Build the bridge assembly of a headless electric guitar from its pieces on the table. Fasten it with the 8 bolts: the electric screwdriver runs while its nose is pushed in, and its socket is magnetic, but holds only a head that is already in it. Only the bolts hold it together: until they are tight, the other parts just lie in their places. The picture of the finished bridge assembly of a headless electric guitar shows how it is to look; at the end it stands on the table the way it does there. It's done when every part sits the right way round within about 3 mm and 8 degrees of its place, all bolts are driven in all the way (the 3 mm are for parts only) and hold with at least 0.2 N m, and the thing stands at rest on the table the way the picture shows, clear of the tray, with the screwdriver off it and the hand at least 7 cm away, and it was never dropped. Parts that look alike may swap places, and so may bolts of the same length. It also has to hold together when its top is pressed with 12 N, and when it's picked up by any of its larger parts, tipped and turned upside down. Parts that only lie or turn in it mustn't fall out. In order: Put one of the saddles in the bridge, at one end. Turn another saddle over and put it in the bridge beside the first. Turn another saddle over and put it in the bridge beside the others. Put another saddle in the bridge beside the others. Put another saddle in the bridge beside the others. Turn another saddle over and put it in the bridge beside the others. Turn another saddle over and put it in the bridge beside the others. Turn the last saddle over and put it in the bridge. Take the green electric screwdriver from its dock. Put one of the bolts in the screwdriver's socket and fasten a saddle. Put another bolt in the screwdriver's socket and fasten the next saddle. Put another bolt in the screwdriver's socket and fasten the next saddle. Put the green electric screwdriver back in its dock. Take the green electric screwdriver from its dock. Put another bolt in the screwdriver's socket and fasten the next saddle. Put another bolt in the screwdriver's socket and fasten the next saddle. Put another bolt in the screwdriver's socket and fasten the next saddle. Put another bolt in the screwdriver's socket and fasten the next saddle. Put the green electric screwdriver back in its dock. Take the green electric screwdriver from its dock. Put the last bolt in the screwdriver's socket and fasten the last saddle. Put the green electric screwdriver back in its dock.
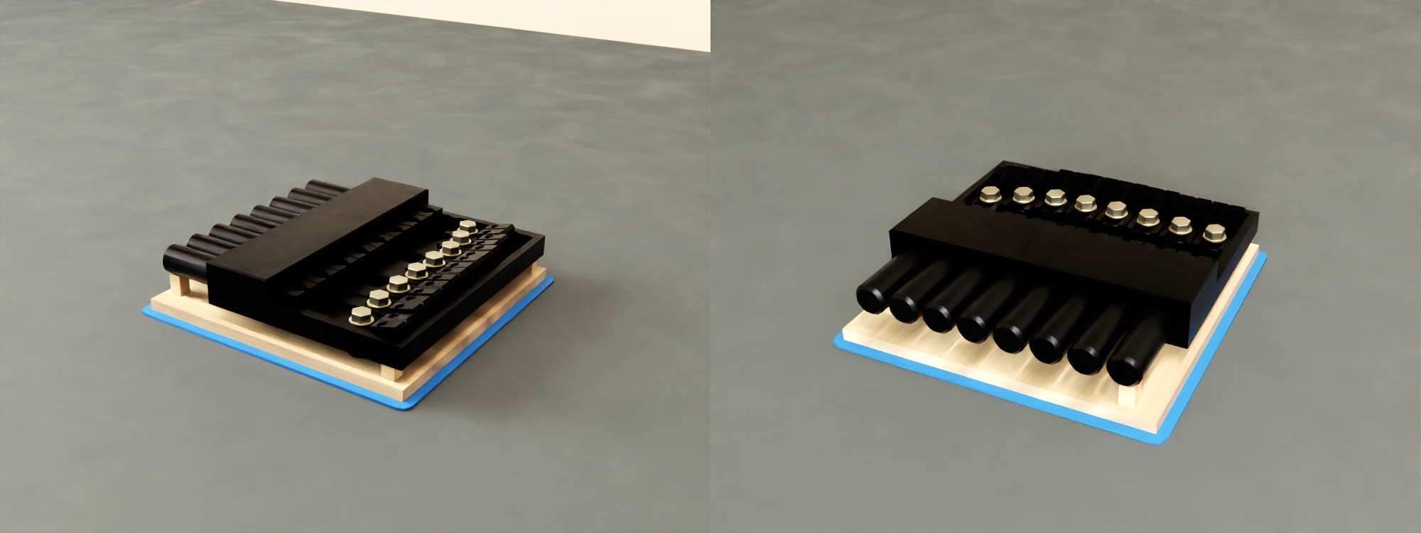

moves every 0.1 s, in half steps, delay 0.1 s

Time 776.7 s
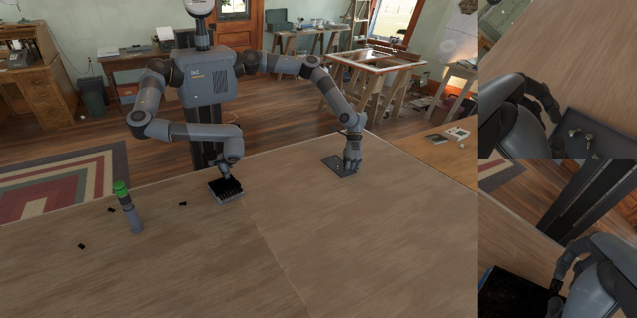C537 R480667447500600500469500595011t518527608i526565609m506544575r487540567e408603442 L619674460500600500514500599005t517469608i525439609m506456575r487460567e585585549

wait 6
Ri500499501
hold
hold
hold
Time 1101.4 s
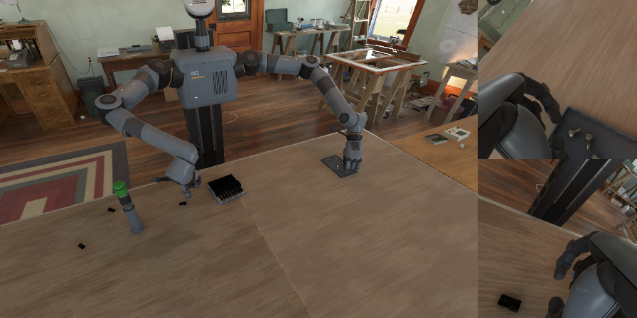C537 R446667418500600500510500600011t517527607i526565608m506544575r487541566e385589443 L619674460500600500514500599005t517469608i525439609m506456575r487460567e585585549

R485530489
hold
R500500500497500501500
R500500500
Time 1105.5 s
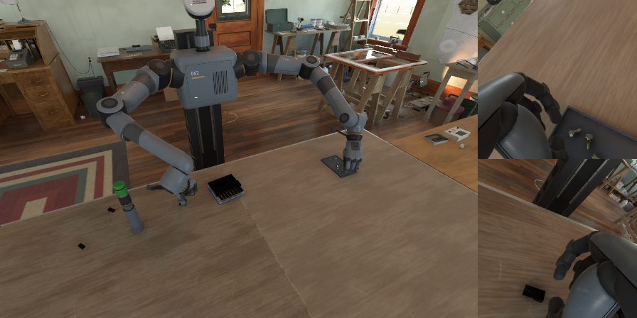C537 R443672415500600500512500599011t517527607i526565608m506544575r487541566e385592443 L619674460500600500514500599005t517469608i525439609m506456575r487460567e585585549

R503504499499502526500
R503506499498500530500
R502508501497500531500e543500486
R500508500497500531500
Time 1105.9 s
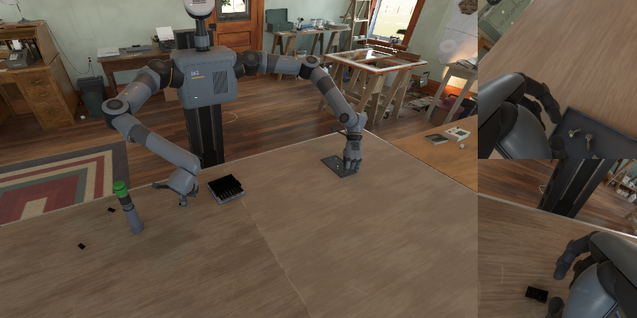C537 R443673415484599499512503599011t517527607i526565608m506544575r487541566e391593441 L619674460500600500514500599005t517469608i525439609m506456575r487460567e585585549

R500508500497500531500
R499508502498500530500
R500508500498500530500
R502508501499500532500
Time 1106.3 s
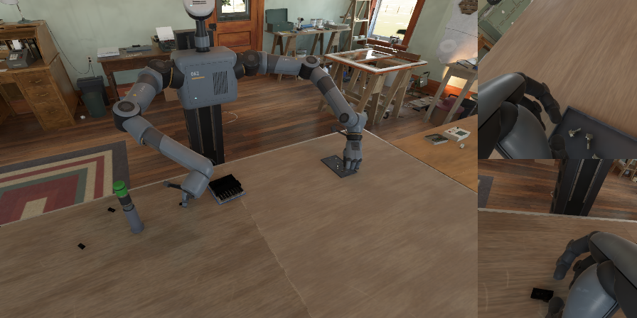C537 R443675415462592498511507599011t517527607i526565608m506544575r487541566e400594439 L619674460500600500514500599005t517469608i525439609m506456575r487460567e585586549

R502508501499500528500
R502504501498500514500
hold
R497498501
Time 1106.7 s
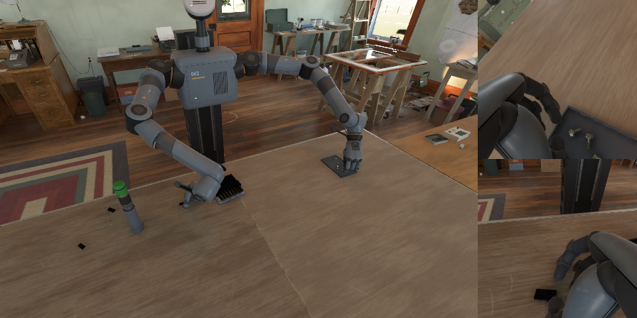C537 R443676415446584497510510599011t517527607i526565608m506544575r487541566e409596439 L620674460500600500514500599005t517469608i525439609m506456575r487460567e585586549

R497500501500500500500
R500500500
hold
hold
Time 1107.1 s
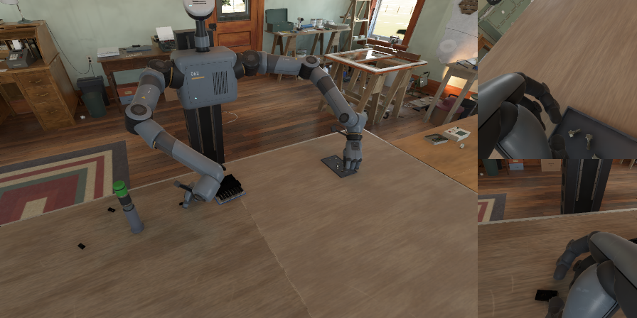C537 R442676415445584497510510599011t517527607i526565608m506544575r487541566e408596439 L619674460500600500514500599005t517469608i525439609m506456575r487460567e585586549

hold
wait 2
R500504500
R500508500
R500510500
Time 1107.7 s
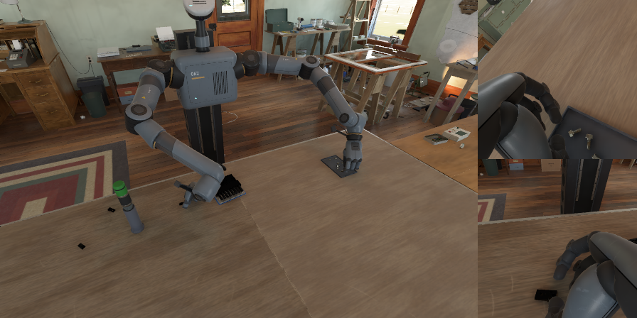C537 R442676415446584497510510599011t517527607i526565608m506544575r487541566e409596439 L619674460500600500514500599005t517469608i525439609m506456575r487460567e585586549

R498508499
R498506499
R500504500
R501504503
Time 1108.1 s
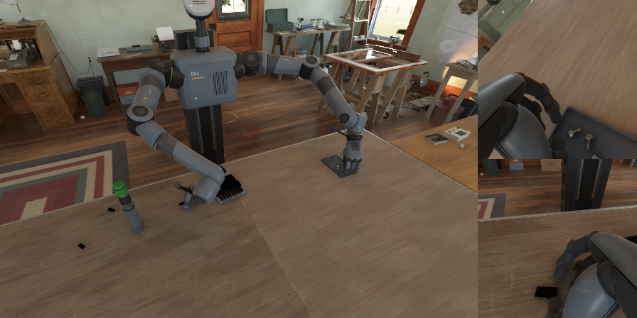C537 R442678415445584497510510599011t517527607i526565608m506544575r487541566e409597440 L619674460500600500514500599005t517469608i525439609m506456575r487460567e585586549

R499504502
R500504500
R501504498
R500504500
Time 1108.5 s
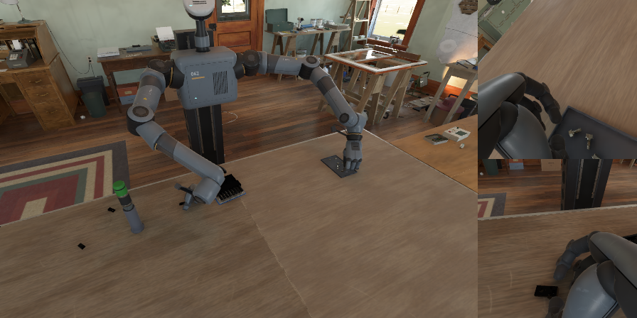C537 R442679415445584497510510599011t517527607i526565608m506544575r487541566e410598440 L619674460500600500514500599005t517469608i525439609m506456575r487460567e585586549

R500500500
hold
Rr500499501
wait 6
Rr500501499
hold
hold
Rt500503500i500497500
Rt500504501i500496501
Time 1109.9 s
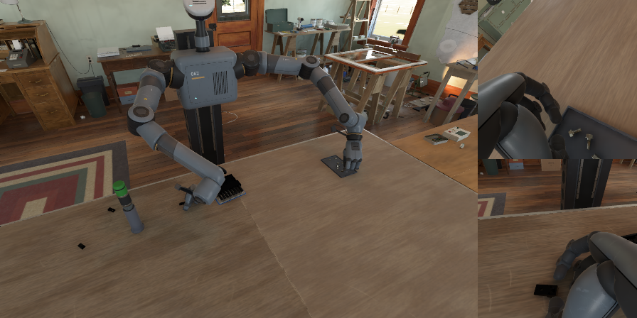C537 R442679415446584497510510599011t517527607i526565608m506544575r487541566e410598440 L619674460500600500514500599005t517469608i525439609m506456575r487460567e585586549

Ri500496500
Rt500503500i500495500
Ri500495500
Ri500495500
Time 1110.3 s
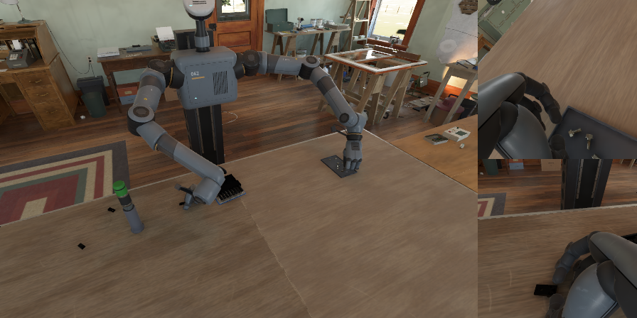C537 R442679415446584497510510599004t517532608i525560609m506544575r487541566e410598440 L619674460500600500514500599005t517469608i525439609m506456575r487460567e585586549

Rt500502500i500495500
Rt500503500i500499500
Rt500500499i500499499
Rt501502498i500497497m500500498r500500499
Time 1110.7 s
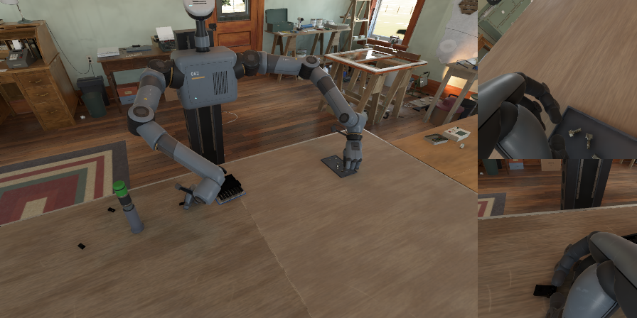C537 R443679415446584497510510599001t517533608i525557609m506544575r487541566e410598440 L619674460500600500514500599005t517469608i525439609m506456575r487460567e585586549

Rm500500497r500500497
Rt501503499i500496499
Rt501504499i500496499m500500497r500500497
Rm500500497r500500497
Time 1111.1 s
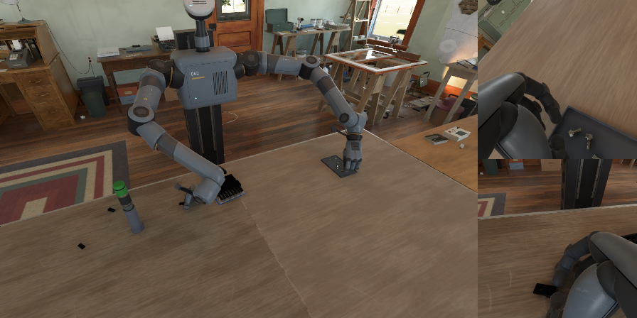C537 R442679415446584497510510599001t518532607i525556608m506544572r487541564e410598440 L619674460500600500514500599005t517469608i525439609m506456575r487460567e585586549

Rt501505498i500496498m500500497
Rm500500497r500500497
Ri500495498m500500497
Rm500500497r500501497
Rm500500497
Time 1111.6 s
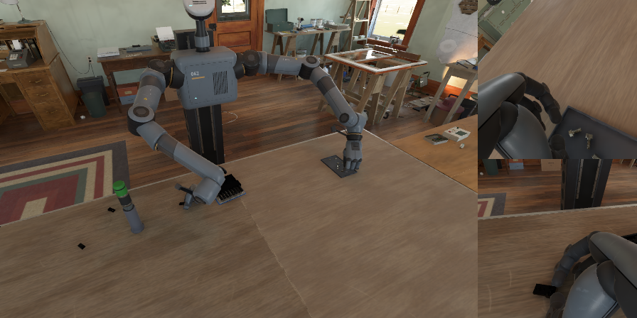C537 R443679415445584497510510599001t517532607i525556609m506544568r487541560e410598440 L619674460500600500514500599005t517469608i525439609m506456575r487460567e585586549

Rm500500497r500501498
Rr500501498
Rm500501498
Rr500501499
hold
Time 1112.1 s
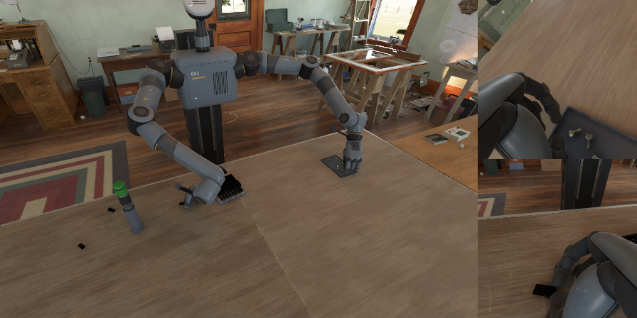C537 R443679415445584497510510599001t517532607i525555609m506545563r486543556e410598440 L619674460500600500514500599005t517469608i525439609m506456575r487460567e585586549

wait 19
Rt500505498
hold
hold
hold
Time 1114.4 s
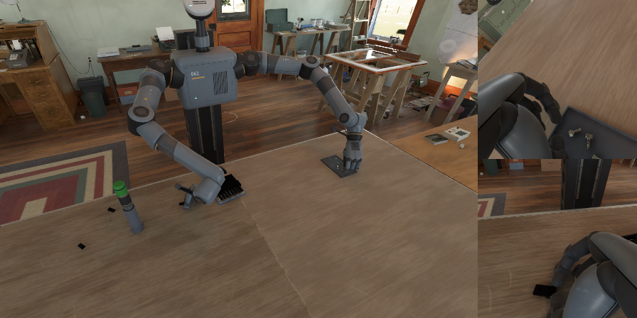C537 R443679415445584497510510599001t517532607i525555609m506545563r486543556e410598440 L619674460500600500514500599005t517469608i525439609m506456575r487460567e585586549

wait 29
Rt501505498
hold
hold
hold
hold
hold
hold
hold
hold
hold
hold
hold
hold
hold
hold
hold
hold
hold
hold
hold
hold
hold
Rt501505499
hold
hold
Ri500495497
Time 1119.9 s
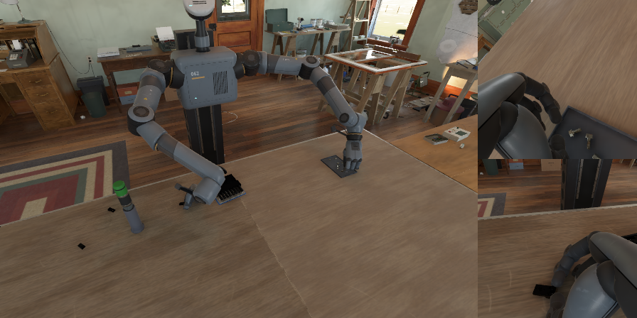C537 R443678415445584497510510599001t517533608i525555609m506545563r486543556e410598440 L619674460500600500514500599005t517469608i525439609m506456575r487460567e585586549

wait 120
Rt502505498
hold
hold
Rt501505498
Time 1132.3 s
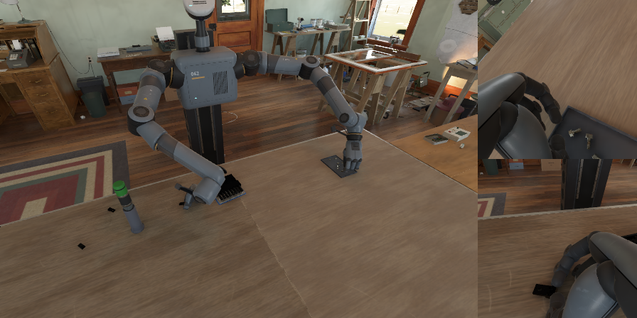C537 R443679415445584497510510599001t517533608i525555609m506545563r486543556e410598440 L619674460500600500514500599005t517469608i525439609m506456575r487460567e585586549

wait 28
R499500502
R499496502
R500490500
R500482500
R499476502
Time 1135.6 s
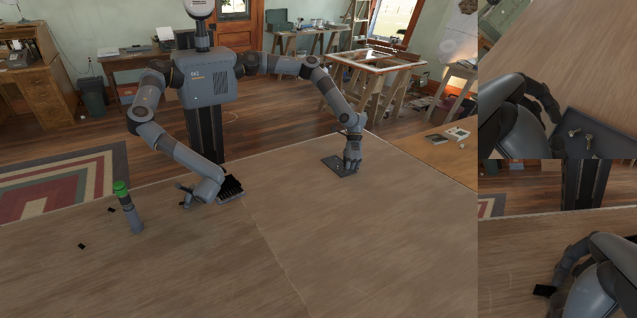C537 R443678415446584497510510599001t517533608i525555609m506545563r486543556e409598440 L619674460500600500514500599005t517469608i525439609m506456575r487460567e585586549

R500472500
R501468498500502500500
R501460498501506494500
R502456496501510487500
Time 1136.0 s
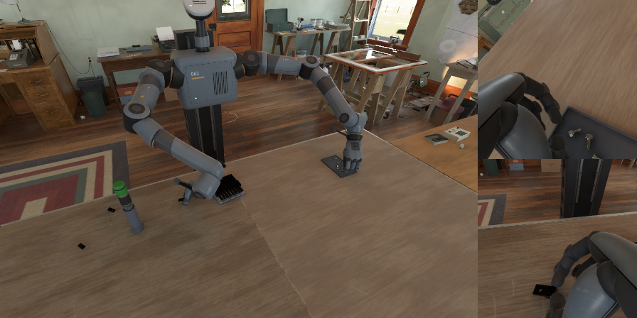C537 R443672415446584497510510599001t517533608i525555609m506545563r486543556e407595439 L619674460500600500514500599005t517469608i525439609m506456575r487460567e585586549

R506458492500514480500
R510462491501520474500
R510468491500522471500
R509476491498522471500
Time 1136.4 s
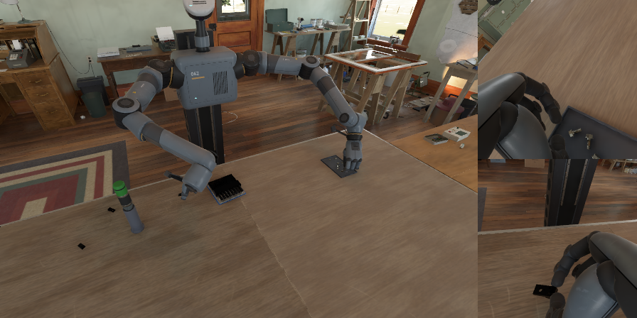C537 R444663414458591502521508597001t517533608i525555609m506545563r486543556e399590439 L619674460499600500514500599005t517469608i525439609m506456575r487460567e585586549

R509484489497522472500e457484507
R509490489495522472500 Le500500500
R509494489493522471500e457494514
R510498491493522471500
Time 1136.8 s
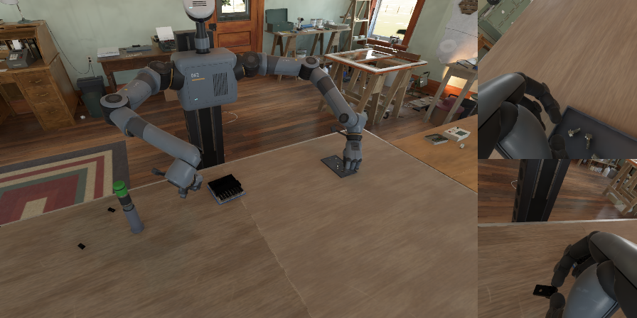C537 R447660412478597505538504592001t517533608i525555609m506545563r486543556e390587440 L619674460499600500514500599005t517469608i525439609m506456575r487460567e585586549

R510504493492520473500
R510502491491520472500
R510500493489522471500
R509500495488522473500
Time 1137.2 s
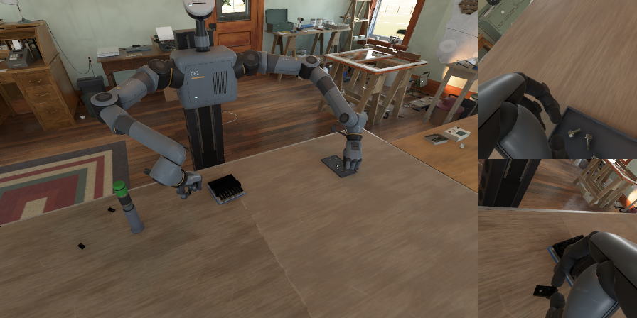C537 R450660410499600500553500585001t517533608i525555609m506545563r486543556e381587444 L619674460499600500514500599005t517469608i525439609m506456575r487460567e585585549

R511500496487522475500
R511500496487520475500
R512500497485520474500
R512502497485522476500
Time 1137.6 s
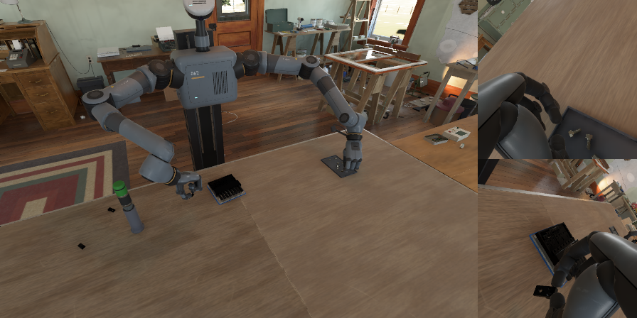C537 R453660409517598490565496576001t517533608i525555609m506545563r486543556e371587449 L619674460499600500514500599005t517469608i525439609m506456575r487460567e585585549

R511502496483522475500
R511502496482522477500
R511502496481520478500e470492524
R512502497481520478500
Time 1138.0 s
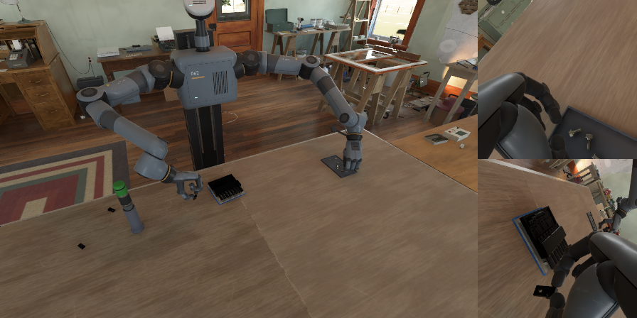C537 R456660407531591474576493565001t517533608i525555609m506545563r486543556e364586455 L619674460499600500514500599005t517469608i525439609m506456575r487460567e585585549

R512504497479522478500
R512508497478522480500
R513512495478522481500
R513516495478522481500
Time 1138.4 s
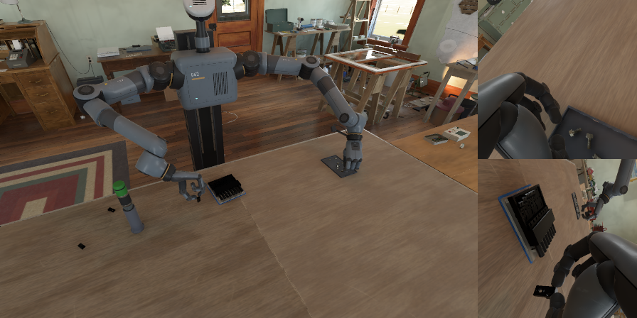C537 R459661406539580455584489553001t517533608i525555609m506545563r486543556e359586459 L620674460500600500514500599005t517469608i525439609m506456575r487460567e585586549

R513520495475520482500
R514522498476520485500
R513524499482516487500
R507524499486512492500
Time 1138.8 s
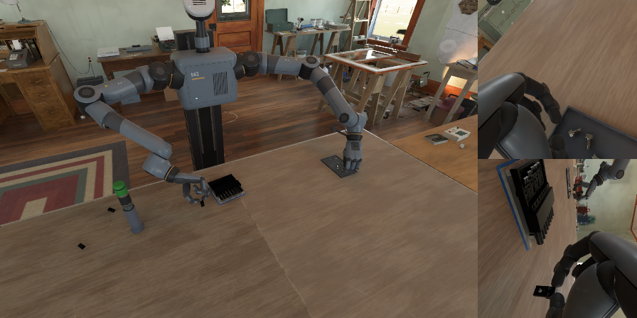C537 R462665404540566437590486542001t517533608i525555609m506545563r486543556e358586460 L619674460500600500514500599005t517469608i525439609m506456575r487460567e585586549

R502530501493506497500
R500526500i500496498e500528504
hold
R499504502
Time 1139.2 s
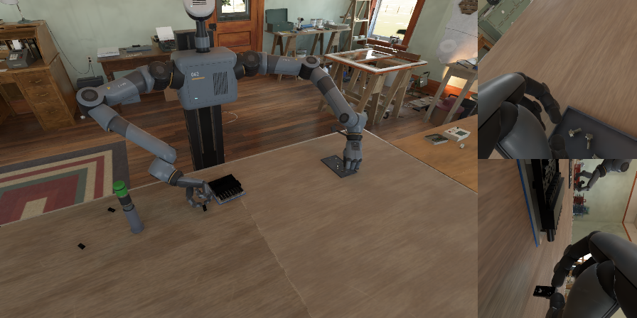C537 R463670404538561430591486538001t517533608i525555609m506545563r486543556e360589458 L619674460500600500514500599005t517469608i525439609m506456575r487460567e585586549

hold
hold
hold
hold
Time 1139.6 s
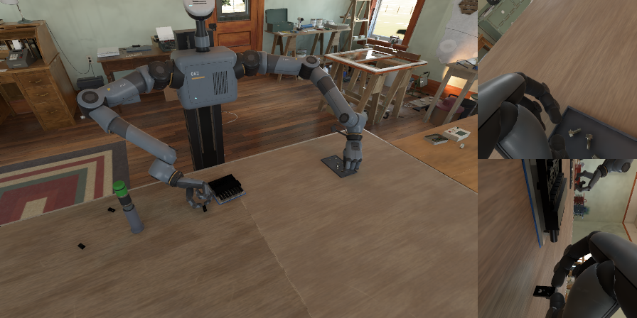C537 R463671404538561431591486538001t517533608i525555609m506545563r486543556e360590459 L619674460500600500514500599005t517469608i525439609m506456575r487460567e585586549

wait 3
R500500500
R500504500
R500506500
R500506500
R500504500
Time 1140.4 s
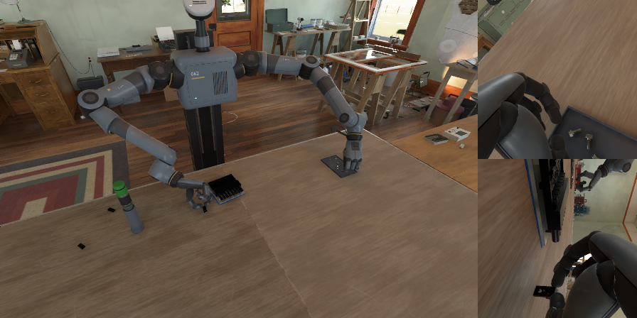C537 R463672404538561431591486538001t517533608i525555609m506545563r486543556e360591459 L619674460500600500514500599005t517469608i525439609m506456575r487460567e585586549

R500504500
R500504500
R500504500
R500504500
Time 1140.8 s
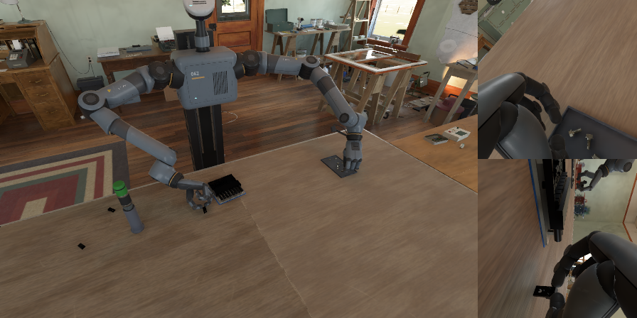C537 R463673404538561431591486538001t517533608i525555609m506545563r486543556e360592459 L619674460500600500514500599005t517469608i525439609m506456575r487460567e585586549

hold
R502502501
R500500500
hold
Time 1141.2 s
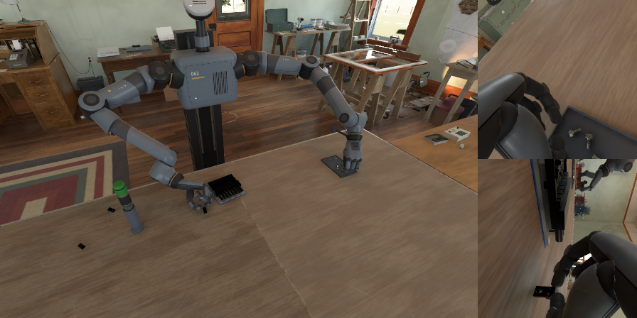C537 R464673404538561430591486538001t517533608i525555609m506545563r486543556e360592459 L619674460500600500514500599005t517469608i525439609m506456575r487460567e585586549

hold
hold
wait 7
R498500504
R497502507t502506497
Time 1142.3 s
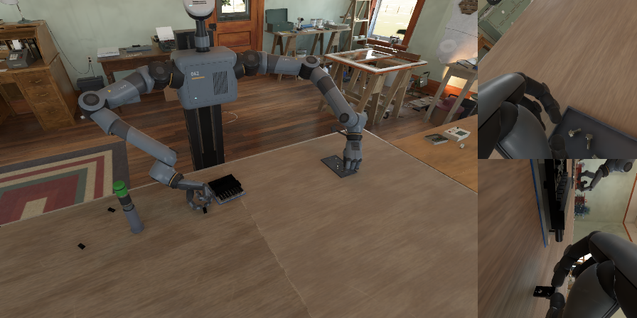C537 R463673404538561431591486538001t517533608i525555609m506545563r486543556e360592459 L619674460500600500514500599005t517469608i525439609m506456575r487460567e585586549

R496502509
R493504510
R494504508t501505498
R496504509
